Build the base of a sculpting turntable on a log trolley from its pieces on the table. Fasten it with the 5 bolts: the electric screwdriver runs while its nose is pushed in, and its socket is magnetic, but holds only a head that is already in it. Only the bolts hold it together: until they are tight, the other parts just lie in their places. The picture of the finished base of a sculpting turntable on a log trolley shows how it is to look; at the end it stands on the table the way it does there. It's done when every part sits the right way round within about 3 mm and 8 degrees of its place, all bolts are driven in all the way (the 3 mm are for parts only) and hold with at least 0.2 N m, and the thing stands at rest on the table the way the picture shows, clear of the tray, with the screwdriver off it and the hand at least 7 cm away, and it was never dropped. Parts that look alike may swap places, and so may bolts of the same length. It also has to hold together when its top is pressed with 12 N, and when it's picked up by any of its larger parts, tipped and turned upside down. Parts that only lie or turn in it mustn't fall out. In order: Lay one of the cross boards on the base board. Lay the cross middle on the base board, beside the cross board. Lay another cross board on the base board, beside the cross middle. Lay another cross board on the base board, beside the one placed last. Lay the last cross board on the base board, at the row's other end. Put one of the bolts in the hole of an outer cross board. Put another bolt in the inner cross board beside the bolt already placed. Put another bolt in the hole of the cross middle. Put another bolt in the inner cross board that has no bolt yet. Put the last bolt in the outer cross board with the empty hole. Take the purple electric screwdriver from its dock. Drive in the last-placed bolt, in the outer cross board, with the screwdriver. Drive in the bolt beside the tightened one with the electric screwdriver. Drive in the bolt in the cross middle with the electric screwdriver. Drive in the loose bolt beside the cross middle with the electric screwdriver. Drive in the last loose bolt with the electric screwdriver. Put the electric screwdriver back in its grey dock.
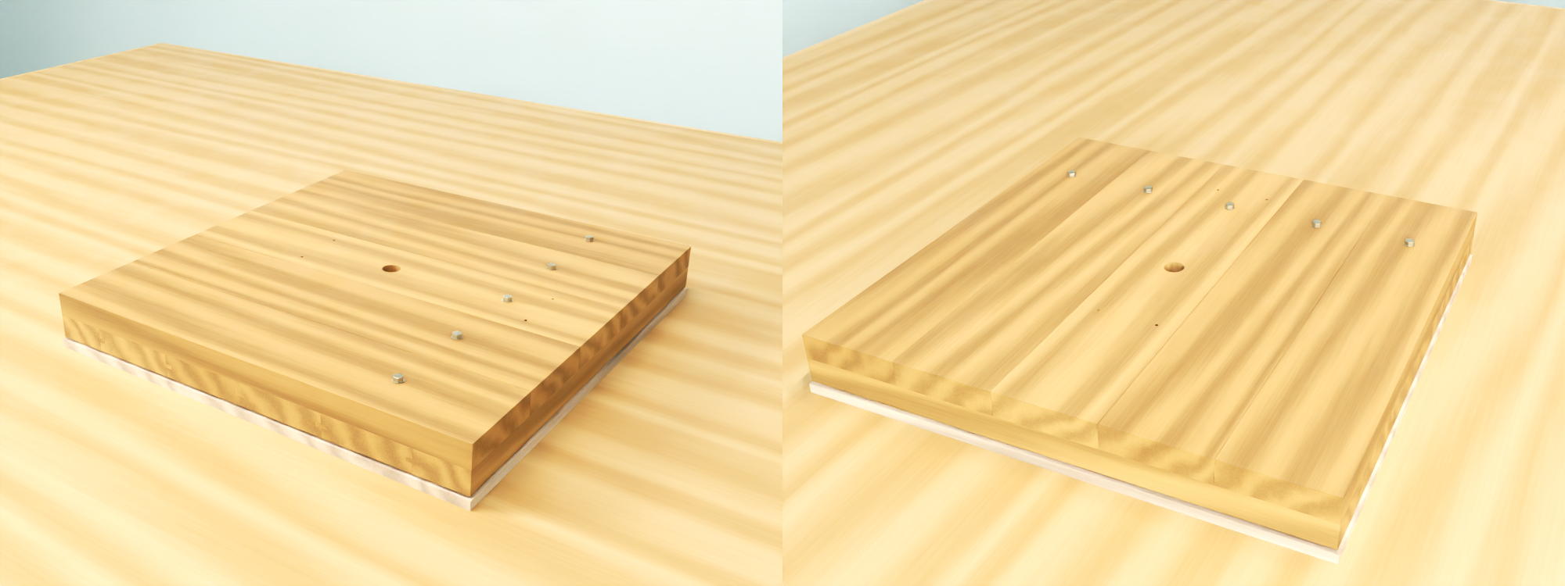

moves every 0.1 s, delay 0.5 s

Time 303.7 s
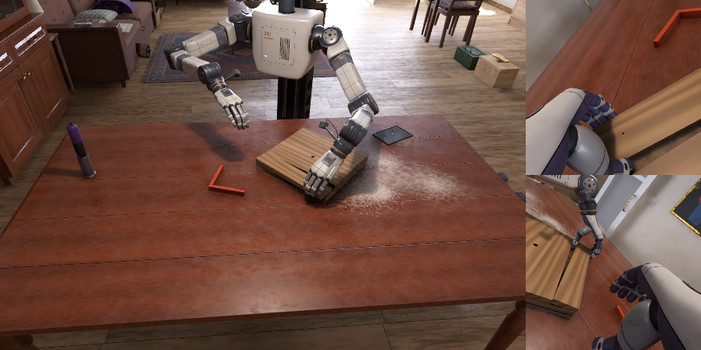C539 R479677544522593472554464424066t515507625i521587626m504587626r487587621l472590609e408649643 L544706490486598512572502569055t515488624i521418625m504418626r488418622l473422610e601676573

L499501501l499502500
L498501501
hold
Ll499501500
hold
L500501500
hold
hold
hold
L500500500
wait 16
Lt502464491
hold
hold
hold
hold
hold
hold
Ll500501501
hold
L500501500l500503500
Ll499502500
Lt501464491
Ll499502500
hold
hold
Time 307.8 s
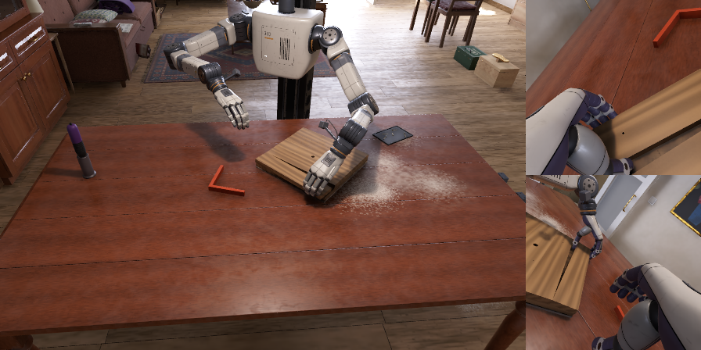C539 R479677544522593472554464424066t515507625i521587626m504587626r487587621l472590609e408649643 L544706490486598511572503569055t516488624i521418625m504418626r488418622l473422609e601676573

Ll499501500
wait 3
L500500500
L500499500
L500498500
L500497499
hold
L501499499
L501501499
L501502499500500500500
hold
L500501500
hold
L500501501
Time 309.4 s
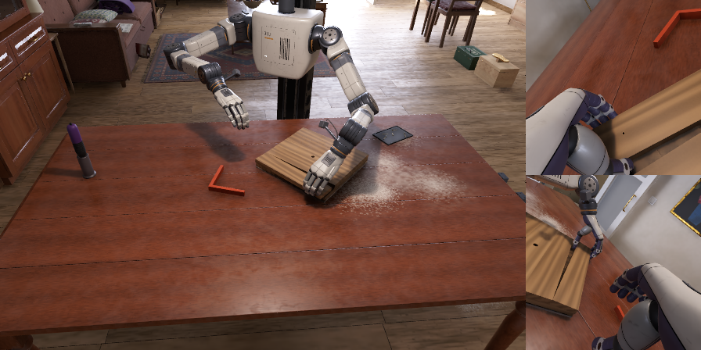C539 R479677544522593472554464424066t515507625i521587626m504587626r487587621l472590609e408649643 L544706490486598512572502569055t515488624i521418625m504418626r488418622l473421609e601676573

L500502501
L499502501
L499501502
hold
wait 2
L499501501m500510498
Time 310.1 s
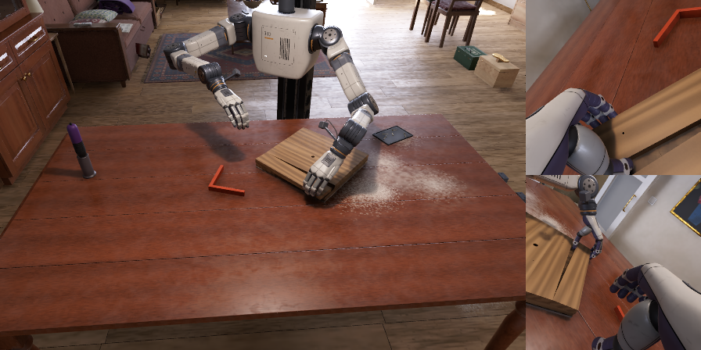C539 R479677544522593472554464424066t515507625i521587626m504587626r487587621l472590609e408649643 L544706490486598511572503569055t515488624i521418625m504418626r488418622l473421609e601676573

L500501500
hold
hold
L500501499
hold
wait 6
